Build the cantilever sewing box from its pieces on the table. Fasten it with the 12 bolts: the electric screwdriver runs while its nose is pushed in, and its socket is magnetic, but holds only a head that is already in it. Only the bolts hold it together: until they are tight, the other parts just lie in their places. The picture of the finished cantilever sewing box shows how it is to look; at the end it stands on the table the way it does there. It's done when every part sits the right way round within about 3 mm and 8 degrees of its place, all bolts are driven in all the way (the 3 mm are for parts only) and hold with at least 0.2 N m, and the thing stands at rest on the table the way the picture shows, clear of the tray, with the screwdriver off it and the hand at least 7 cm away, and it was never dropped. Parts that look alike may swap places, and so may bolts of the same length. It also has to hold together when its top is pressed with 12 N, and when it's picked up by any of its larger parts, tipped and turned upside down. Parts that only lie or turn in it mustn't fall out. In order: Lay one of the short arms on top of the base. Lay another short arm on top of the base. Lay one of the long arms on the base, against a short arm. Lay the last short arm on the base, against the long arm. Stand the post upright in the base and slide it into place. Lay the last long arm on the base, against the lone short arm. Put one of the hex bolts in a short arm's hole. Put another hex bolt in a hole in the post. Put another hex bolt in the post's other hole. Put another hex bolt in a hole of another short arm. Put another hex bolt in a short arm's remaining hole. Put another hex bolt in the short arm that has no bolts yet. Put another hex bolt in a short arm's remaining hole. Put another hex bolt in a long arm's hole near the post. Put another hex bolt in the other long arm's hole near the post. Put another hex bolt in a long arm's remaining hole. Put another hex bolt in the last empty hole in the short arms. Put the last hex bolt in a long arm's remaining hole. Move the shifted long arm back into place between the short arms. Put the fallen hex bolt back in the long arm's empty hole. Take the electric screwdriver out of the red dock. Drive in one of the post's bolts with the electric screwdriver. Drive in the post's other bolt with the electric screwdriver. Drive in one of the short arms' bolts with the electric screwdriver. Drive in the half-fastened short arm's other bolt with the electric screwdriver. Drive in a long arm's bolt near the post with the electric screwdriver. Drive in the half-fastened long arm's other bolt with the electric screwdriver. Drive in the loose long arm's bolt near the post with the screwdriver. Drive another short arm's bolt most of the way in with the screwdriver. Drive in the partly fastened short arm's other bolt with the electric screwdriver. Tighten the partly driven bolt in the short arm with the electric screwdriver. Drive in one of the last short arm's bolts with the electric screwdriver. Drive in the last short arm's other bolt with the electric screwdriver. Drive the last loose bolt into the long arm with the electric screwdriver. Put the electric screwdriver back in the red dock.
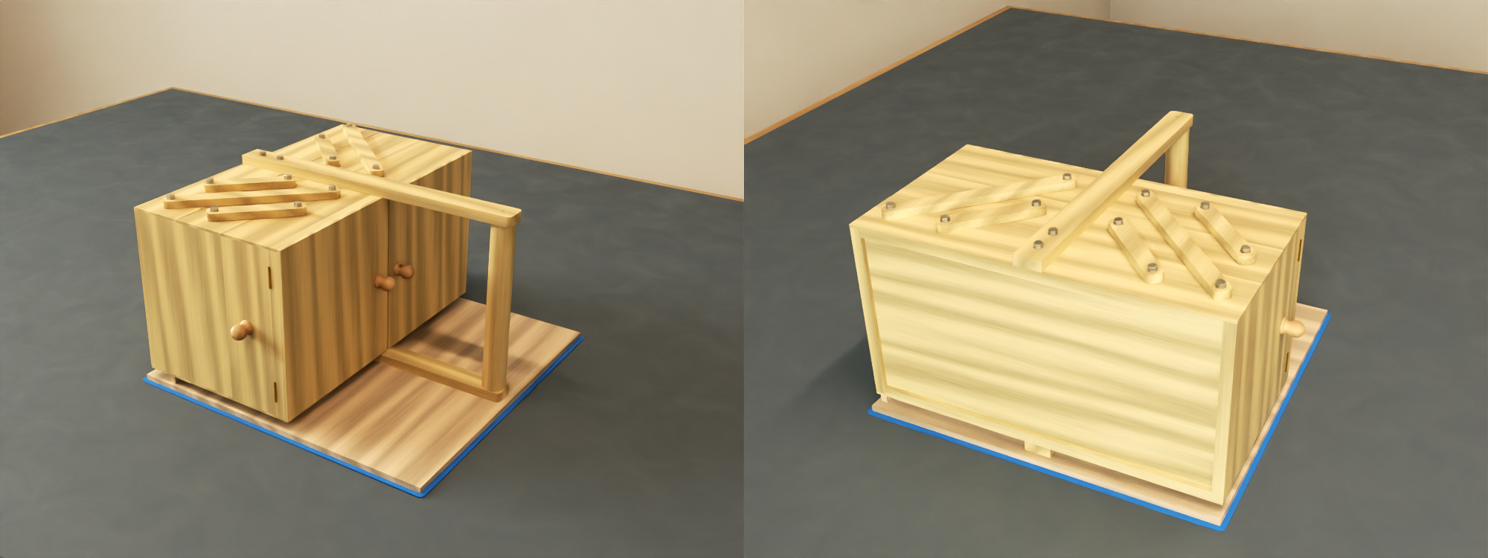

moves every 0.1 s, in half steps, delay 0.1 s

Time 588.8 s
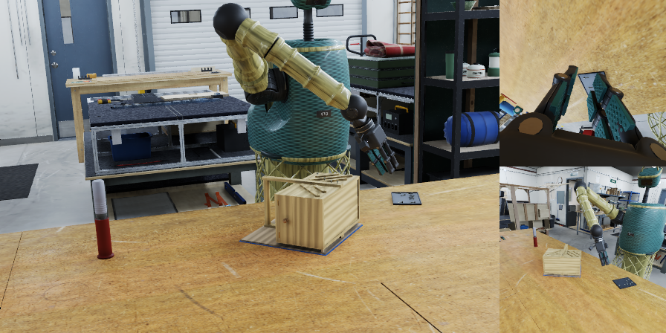C513 R611616738548587510436528571027e488495749

R522514519481468506500
R520514517481468506500
R520514515481466506500
R520516515483466504500
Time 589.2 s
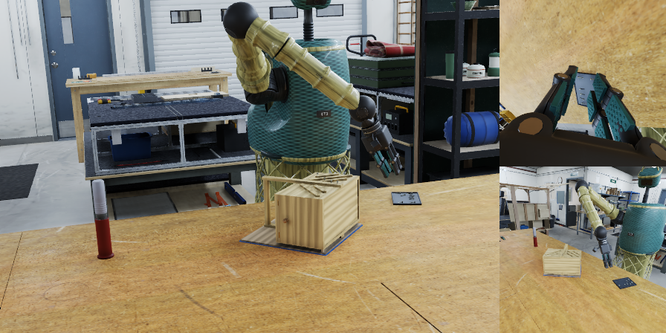C513 R615619741543590508420533550027e497494749

R522516517485466504500
R522516517483466506500
R520516517483466506500
R520516519485466506500
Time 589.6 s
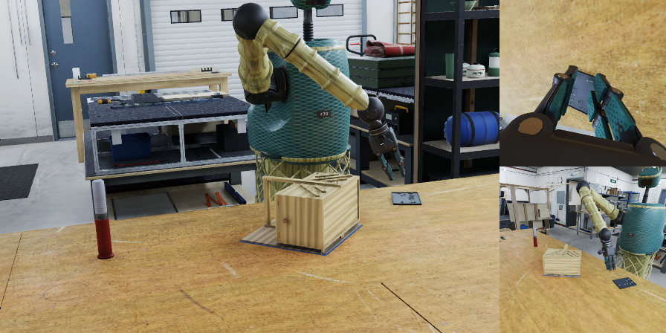C513 R620623745537592507409535523027e505495747

R520516517487466506500
R522514515487466506500
R524514515485466506500
R524512517487466504500
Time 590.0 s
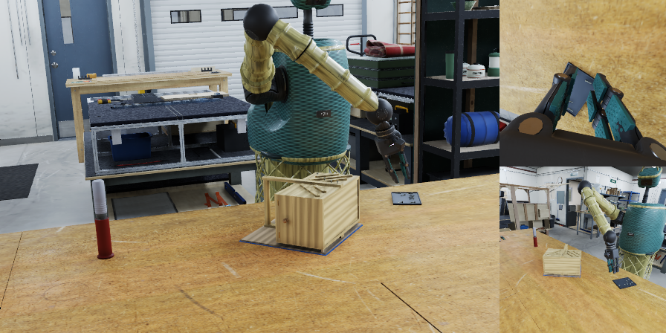C513 R624626748531595506405531495027e513496747

R522512517487464504500
R518512516489464507500
R520514517489464507500
R518512515491470505500
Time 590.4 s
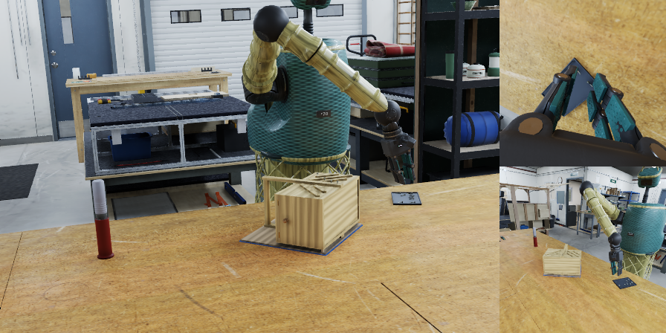C513 R629629752526597505409526468027e521498746

R511508510496484503500
hold
hold
hold
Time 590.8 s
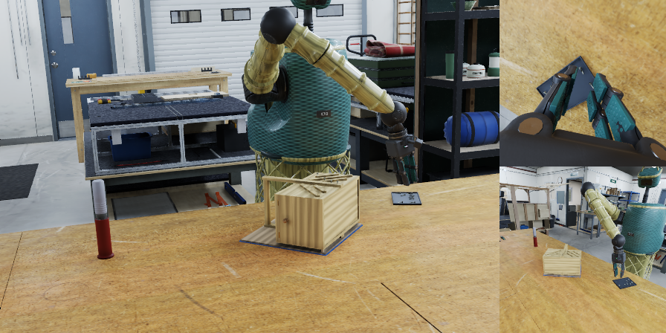C513 R631631754522597504414522454027e525499746

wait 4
R503502504498494502500
R511508510494480503500
R518512515491468505500
R520514515491464507500e531520496
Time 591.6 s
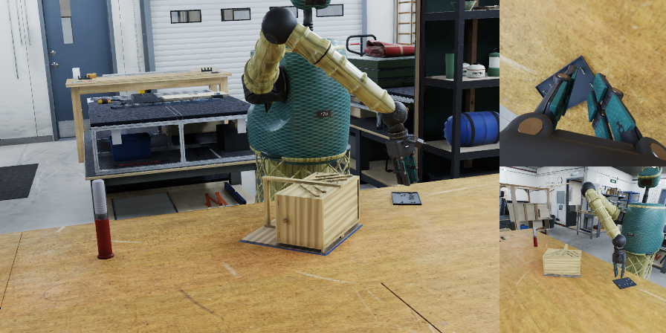C513 R632632754521598504417520449027e527500746

R520514517491464507500
R520514517493464507500
R522514519493462507500
R522516517493462507500
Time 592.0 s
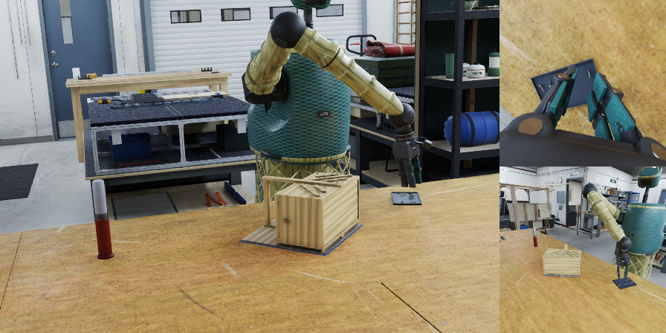C513 R637635758515599503433512427027e534503745

R522514513493464507500
R522514515495464507500e534522499
R520516517495464507500
R520516515495466507500
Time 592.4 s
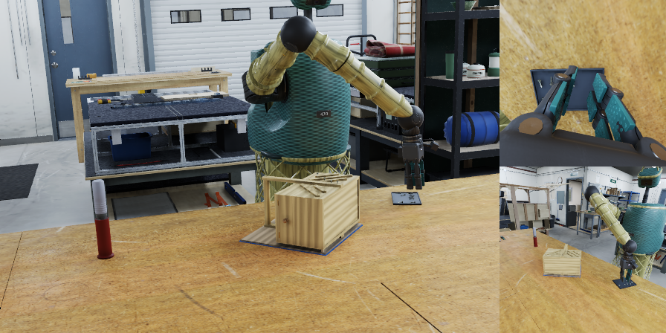C513 R641638761509600502455505411027e542507745

R518514515495470507500
R515514512497474506500
R511516510497480504500
R507516507500488502500e514518498
